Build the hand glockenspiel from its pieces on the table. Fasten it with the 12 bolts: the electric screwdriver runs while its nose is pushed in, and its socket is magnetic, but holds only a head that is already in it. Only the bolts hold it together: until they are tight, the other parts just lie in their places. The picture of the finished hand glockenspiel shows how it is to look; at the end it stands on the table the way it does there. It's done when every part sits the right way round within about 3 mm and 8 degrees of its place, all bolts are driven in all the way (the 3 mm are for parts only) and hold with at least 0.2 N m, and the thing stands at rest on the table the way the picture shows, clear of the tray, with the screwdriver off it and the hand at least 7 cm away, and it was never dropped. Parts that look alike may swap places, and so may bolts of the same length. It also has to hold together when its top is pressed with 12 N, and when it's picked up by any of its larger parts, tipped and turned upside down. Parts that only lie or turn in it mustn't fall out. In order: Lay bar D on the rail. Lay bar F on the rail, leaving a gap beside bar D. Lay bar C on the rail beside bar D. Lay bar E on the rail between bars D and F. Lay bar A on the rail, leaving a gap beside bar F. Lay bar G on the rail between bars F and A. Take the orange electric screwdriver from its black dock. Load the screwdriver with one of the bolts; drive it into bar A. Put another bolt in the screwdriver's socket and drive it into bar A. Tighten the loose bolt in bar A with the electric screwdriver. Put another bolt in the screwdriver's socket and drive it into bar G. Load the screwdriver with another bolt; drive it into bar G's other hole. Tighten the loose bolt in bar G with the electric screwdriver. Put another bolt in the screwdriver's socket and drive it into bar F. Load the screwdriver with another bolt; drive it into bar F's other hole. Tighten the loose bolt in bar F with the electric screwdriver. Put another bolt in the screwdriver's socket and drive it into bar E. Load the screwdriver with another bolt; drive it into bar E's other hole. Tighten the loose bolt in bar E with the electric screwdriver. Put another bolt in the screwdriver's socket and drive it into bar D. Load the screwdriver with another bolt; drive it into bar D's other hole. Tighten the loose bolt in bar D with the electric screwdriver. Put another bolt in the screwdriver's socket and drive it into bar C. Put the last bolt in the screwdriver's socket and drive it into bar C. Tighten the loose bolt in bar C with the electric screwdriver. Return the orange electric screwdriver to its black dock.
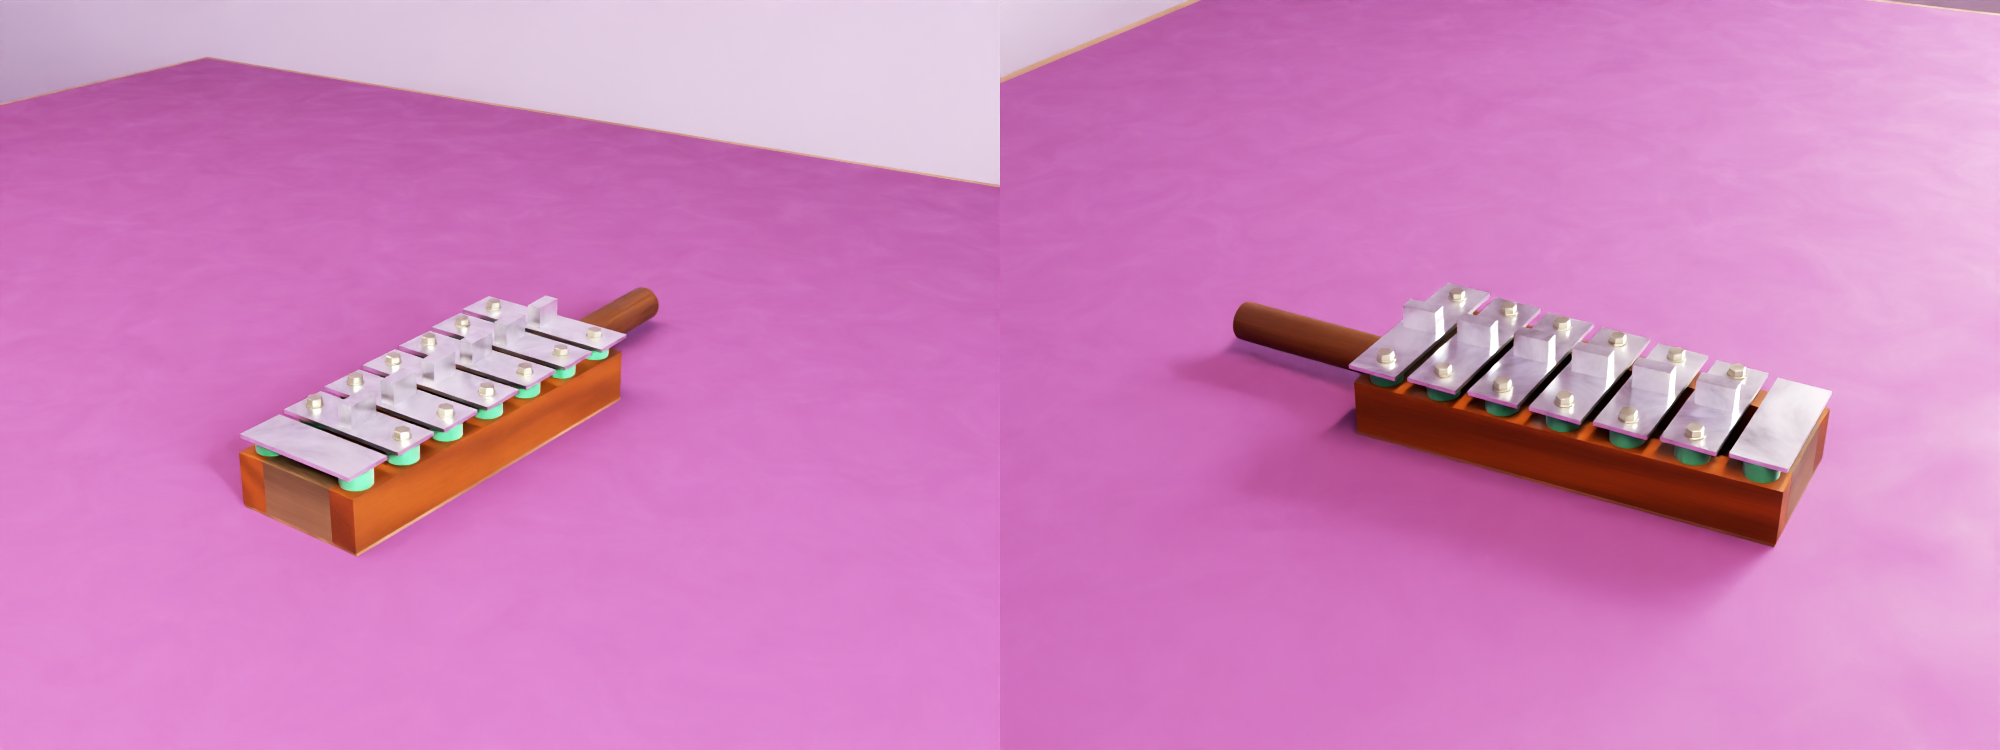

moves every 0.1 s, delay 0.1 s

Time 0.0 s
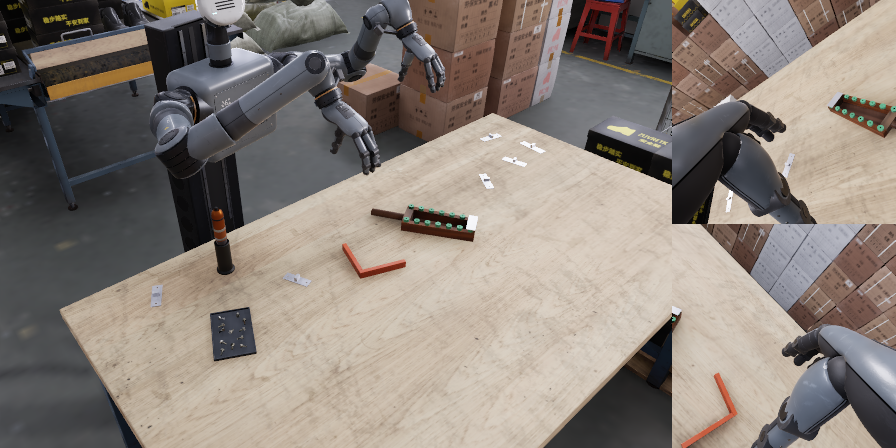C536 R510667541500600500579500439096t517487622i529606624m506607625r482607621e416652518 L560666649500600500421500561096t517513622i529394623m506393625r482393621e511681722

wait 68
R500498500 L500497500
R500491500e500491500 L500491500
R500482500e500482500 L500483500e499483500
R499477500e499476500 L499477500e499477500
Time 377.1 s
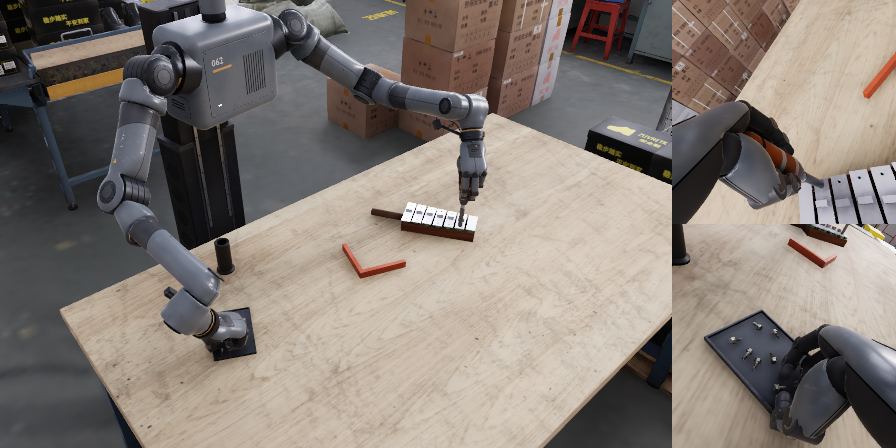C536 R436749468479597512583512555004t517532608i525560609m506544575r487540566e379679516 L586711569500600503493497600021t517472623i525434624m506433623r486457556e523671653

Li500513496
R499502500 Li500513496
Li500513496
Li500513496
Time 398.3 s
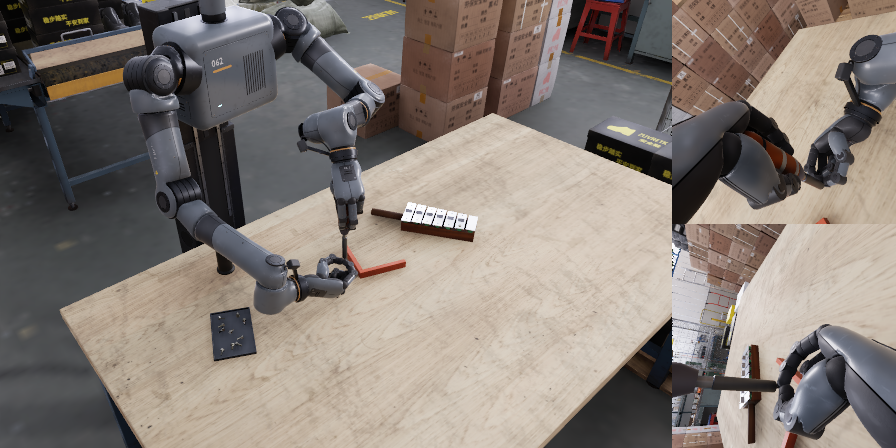C536 R504727517538491592583547470000t517540607i524551608m506545563r486543556e402695539 L504695516500600504475496597021t517471623i525434624m506433624r486457556e519668623

R500504500t500503499m500499502r500499502 Li500512496
R499505500m500499502r500499502 Li500512496
R499505500t500502499i500499500m500499502r500499502 Li500512496
R499505498m500500502r500500502 Li500512497m499516493
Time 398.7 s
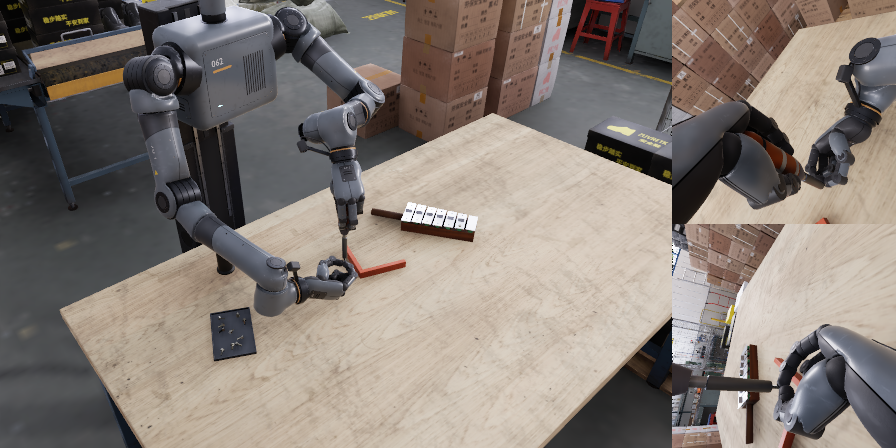C536 R504729516538491592583547470000t517540607i524551608m506544566r487542558e402695538 L504695516500600504475496597021t517471623i525434624m506433624r486457556e519669623

R498503496m500500502 Li500512497m499516493
R497502494r500500501 Li500512496
R498501496m500500501 Li500512496
Li500512496
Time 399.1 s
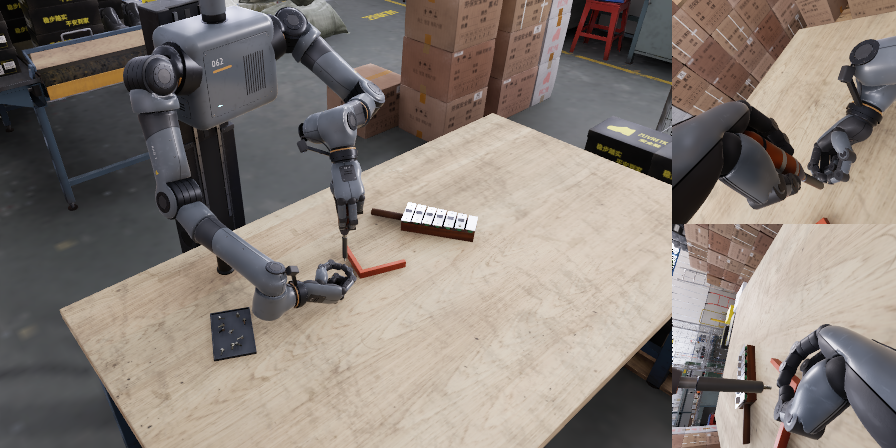C536 R503731514538491592583547470000t517540607i524551608m506544568r487542560e403694536 L504695516500600504475496597021t517471623i525434624m506433624r486457556e519669623

Rr500500501 Li500512496
Li500512496
Rm500500501 Li500512496
Li500512496
Li500512496
Li500512496
Li500512496
Li500512496
Li500512497
Li500512497
Li500512496
Li500512496
Li500512496
Li500512496
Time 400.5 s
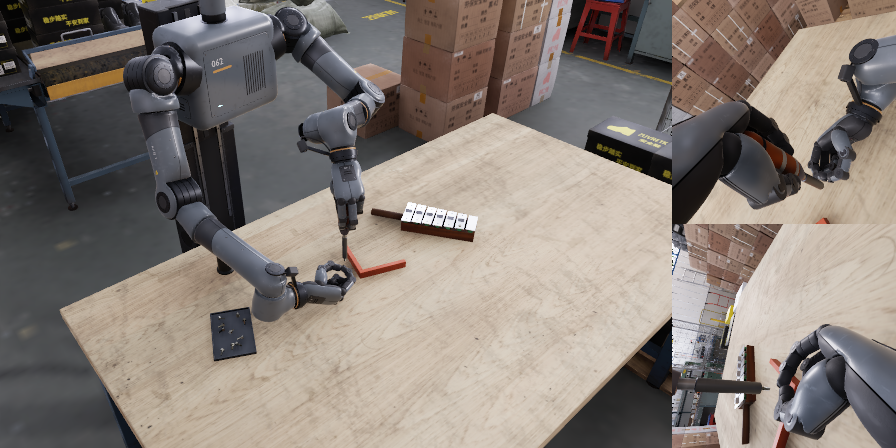C536 R503731514538491592583547470000t517540607i524551608m506544569r487542561e403694536 L504695516500600504475496597021t517471623i525434624m506433624r486457556e519669623

Li500512496
Li500512496
Li500512496
Li500512496
Li500512496
Li500512496
Li500512497
Li500512497
Li500512496
Li500512496
Li500512496
Li500512496
Li500512496
Lt504470488i500512496
Li500512496
Li500512496
Li500512496
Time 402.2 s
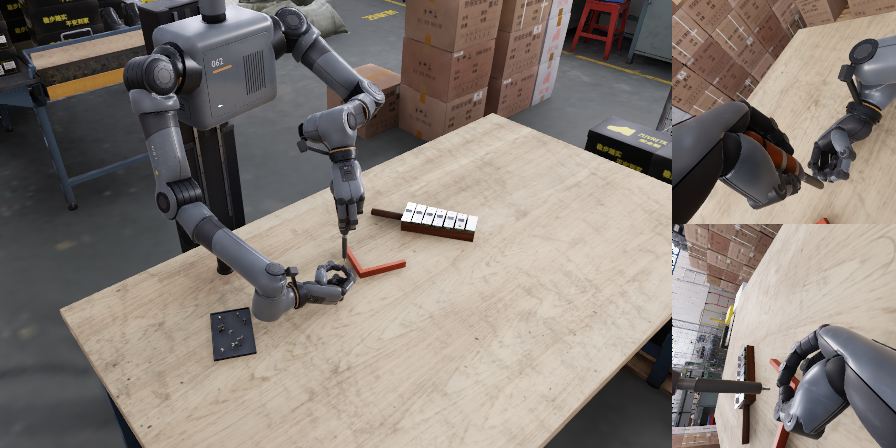C536 R503731514538491592583547470000t517540607i524551608m506544569r487542561e403694536 L504695516500600504475496597021t517471623i525434624m506433624r486457556e519669623

Li500512496
R499500499 L500497500i500512497
R497501493t501500500i500501500m500500502r500499502 L500492501i500512497
R493501487499500500500t500499500i500503500m500500504r500499504 L502487503i500512496
R487499480495500502500t500493500i501508500m500500505r500499505 L512488509500501500500i500512496
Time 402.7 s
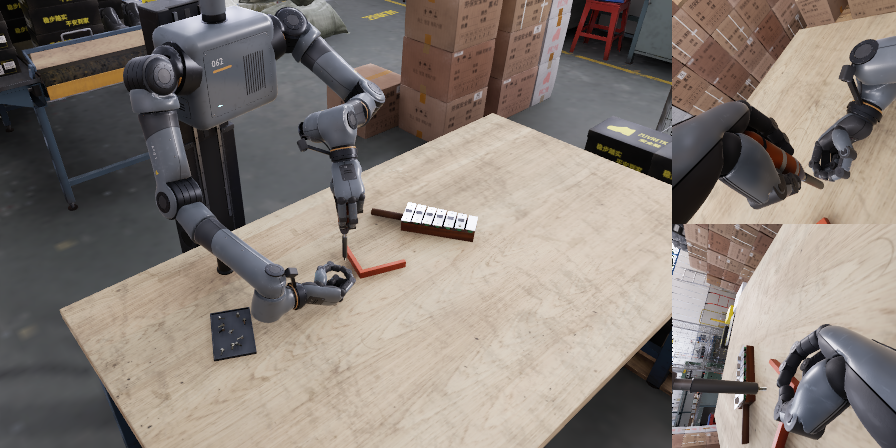C536 R502731512538491592583547470000t517539608i524552609m506544570r487541562e403693535 L504693516500600504475497597021t517471623i525434624m506433624r486457556e520668623

R481496476490499504500i501508500m500500504 L523492517500502500500t503470488i500512496
R473493474482498506500 L532498525500502500500i500512496
R466490474476497508500r500500501 L536501529500502500500i500512496
R464489475473497508500 L537501531500502500500i500512496
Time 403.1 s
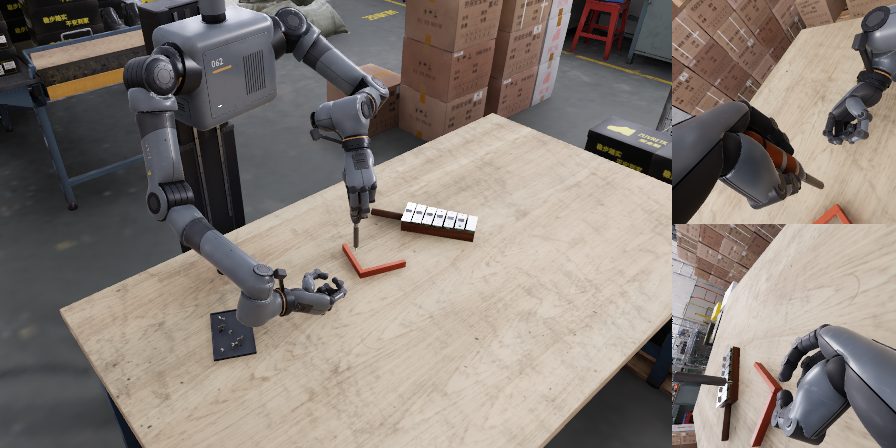C536 R492730501536513592580546462002t517533608i525560608m506544574r487540566e393692530 L515691524500600504478497597021t517471623i525434624m506433624r486457556e524667635

R464491475472497507500 L537502531500502500500i500512496
R464493475471497507500 L539503531500502500500i500512496
R464495475471497507500 L539502531500503500500i500512496
R463498475472497506500 L539502531i500512497e506489532
